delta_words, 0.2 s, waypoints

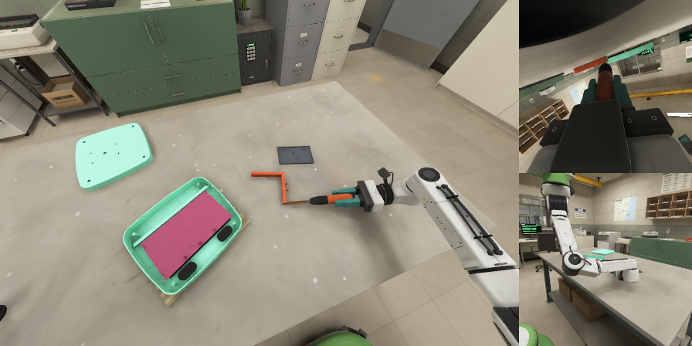R 266 551 265, -96 28 2, -7 -17 -98, 30. Base. Head -20 56. Camera 1361, 0 83 56, 100 0 0

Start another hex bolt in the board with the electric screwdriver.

R right 10 up 3 away 1 tipaway 0 close 30 B500500500
